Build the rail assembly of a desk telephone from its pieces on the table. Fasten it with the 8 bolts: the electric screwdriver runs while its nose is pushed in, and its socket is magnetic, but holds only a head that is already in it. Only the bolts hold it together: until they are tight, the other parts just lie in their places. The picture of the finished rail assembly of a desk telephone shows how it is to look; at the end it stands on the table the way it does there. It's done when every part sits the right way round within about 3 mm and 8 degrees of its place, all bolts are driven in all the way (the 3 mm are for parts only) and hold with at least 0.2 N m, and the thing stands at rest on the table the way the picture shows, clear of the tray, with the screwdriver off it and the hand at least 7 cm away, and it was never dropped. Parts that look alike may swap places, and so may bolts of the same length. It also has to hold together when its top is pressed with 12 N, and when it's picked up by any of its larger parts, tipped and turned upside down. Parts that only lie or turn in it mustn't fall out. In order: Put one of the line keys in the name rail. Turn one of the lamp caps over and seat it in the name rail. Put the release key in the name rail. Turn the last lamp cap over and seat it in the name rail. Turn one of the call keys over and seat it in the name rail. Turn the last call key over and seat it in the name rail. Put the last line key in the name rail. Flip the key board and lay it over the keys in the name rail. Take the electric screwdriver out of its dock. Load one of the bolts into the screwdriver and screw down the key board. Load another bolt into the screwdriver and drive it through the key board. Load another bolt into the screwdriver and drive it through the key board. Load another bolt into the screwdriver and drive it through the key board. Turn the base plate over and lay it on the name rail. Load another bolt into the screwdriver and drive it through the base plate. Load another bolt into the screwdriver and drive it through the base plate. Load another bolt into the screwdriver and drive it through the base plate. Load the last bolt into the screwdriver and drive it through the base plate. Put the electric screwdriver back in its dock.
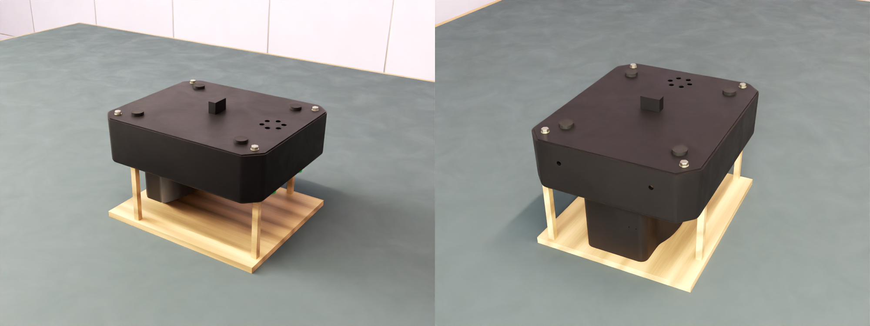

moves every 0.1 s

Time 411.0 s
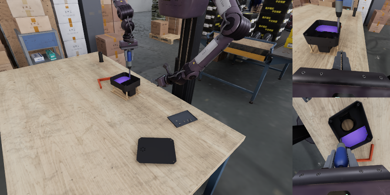C534 R471602521499600502409500459030e440491572 L510628495431541559565500576002e594532439

hold
hold
hold
hold
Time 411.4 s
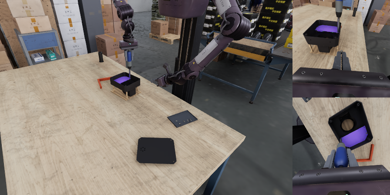C534 R471602521499600502409500459030e440491572 L510628495431541559565500576002e594532439

hold
hold
hold
hold
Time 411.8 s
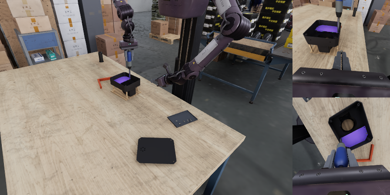C534 R471602521499600502409499458030e440491572 L510628495431541559565500576002e594532439

hold
hold
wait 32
L501500501500500500490
hold
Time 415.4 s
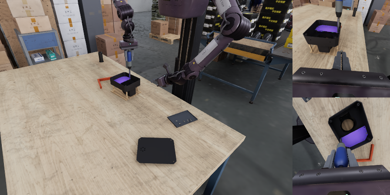C534 R471602521499600502409499459030e440491572 L510628495431541559565500576002e594532439

hold
L500499501
hold
hold
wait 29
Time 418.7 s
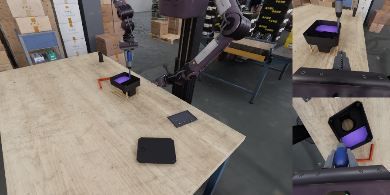C534 R471602521499600502409499459030e440491572 L510628496431541559565500576002e594532439

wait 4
R501502500
R501499500
R501497500
R502498497501500501500
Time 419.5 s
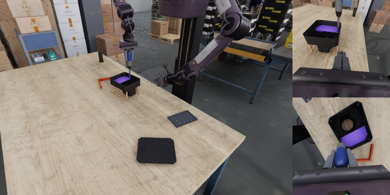C534 R471601521499600502409500459030e440490572 L510628495431541559565500576002e594532439

R504499494504500502500
R506499490506500504500
R507499488508500505500
R508500487509500506500
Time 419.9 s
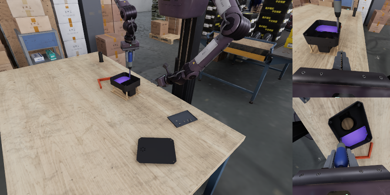C534 R473601517493599514409499459030e444491559 L510628495431541559565500576002e594532439

R508501488508500506500
R507501489508499506500e523503463
R506501489508499505500e525499463 Le497500501
R506501491506500505500
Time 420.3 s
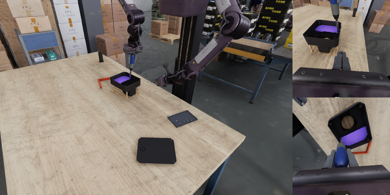C534 R476602511485595529409498458030e455493541 L510627495431541559565500576002e593531439

R505500493504500504500e520500477
R503497495502500502500 Le499499500
R501497500e508492491
R499491504498500499500e500483500 Le500502498
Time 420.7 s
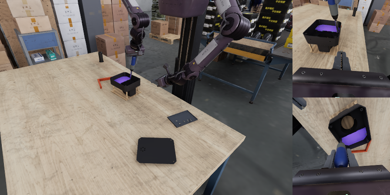C534 R478602509481593533409497458030e460492535 L510628495431541560565500576002e593531440

R497484506494499497500
R495479513490500495500
R496473512488501494500
R505474505492503496500
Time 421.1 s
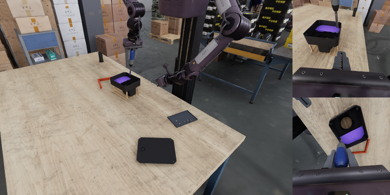C534 R476593512488597520409497459030e450482548 L510627495431541559565500576002e594531439

R515475494496507499500e500487503
R527478484495512499500
R536482478494515499500
R539486479493516499500
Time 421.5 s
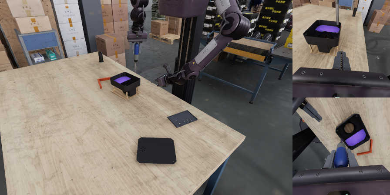C534 R486584506492599513403496475030e451479547 L510628495431541559565500576002e593531439

R538487481493517498500e511498485
R537487481493517498500e515490484
R534489482493516498500
R528495486495513498500e509503488
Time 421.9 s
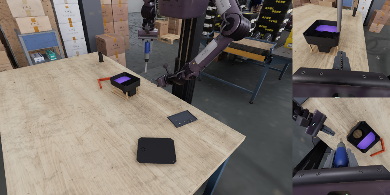C534 R503579497497600504400497501030e457477541 L510628496431541559565500576002e594532439

R519501490497509498500
R510506495498505499500
R504507499
R501505501
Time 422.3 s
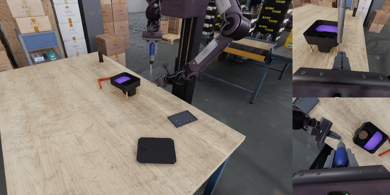C534 R508581494499600501400499510030e459480537 L510628495431541560565500576002e593531439

R501503502
R501501502
hold
hold
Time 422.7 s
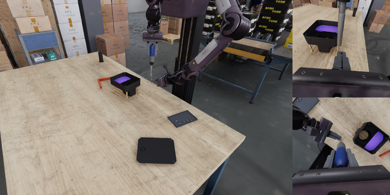C534 R508582494499600501400499510030e459481537 L510628495431541559565500576002e594531439

hold
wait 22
L499498500
L498494499
L498491498499501499500
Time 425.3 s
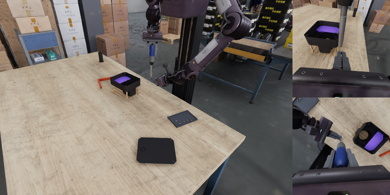C534 R508582494499600501400499510030e459481537 L509626495431541560565500576002e594531438

L498490498
L498491499500500500500
L499492500
L500493501
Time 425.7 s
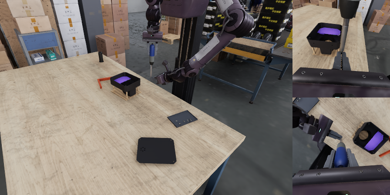C534 R508582494499600501400499510030e459481537 L509623494431542560565500576002e595528437

L500495502
L501498501
L501499500
L502499500500500501500
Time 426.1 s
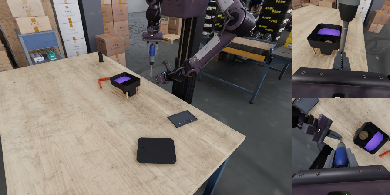C534 R508582494499600501400499510030e459481537 L509622494431541560566500576002e595527437

L502498500501500501500
L501499500503500504500
L499499501506500508500
L499499503508500509500
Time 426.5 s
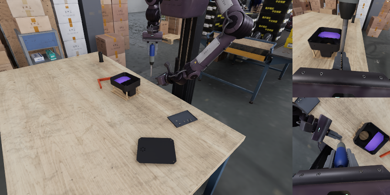C534 R508582494499600500400499510030e459481537 L509622493428531562566500575002e595530438

R500499502 L498498504508500509500
R500499502500496500500 L498498503505500506500
R500499502500491500500 L500498502502500503500
R500499502500487500500
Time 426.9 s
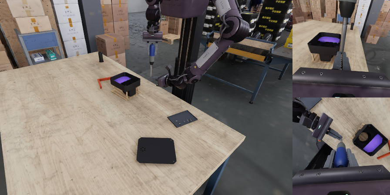C534 R508582494499600501400499500030e459480537 L508621494426522564566500575002e595535441

R501500502500484500500 L500498502
R501500502500482500500e504493497
R501500501500482500500
R501499501500482500500
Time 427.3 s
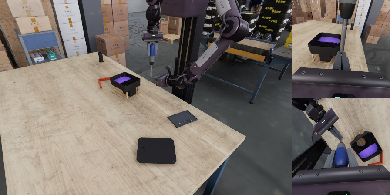C534 R508582494499600501404499473030e460478536 L508621494426522564566500575001e595534442

R501499502500482500500
R500499502500482500500
R500499502500482499500
R500499502500482499500
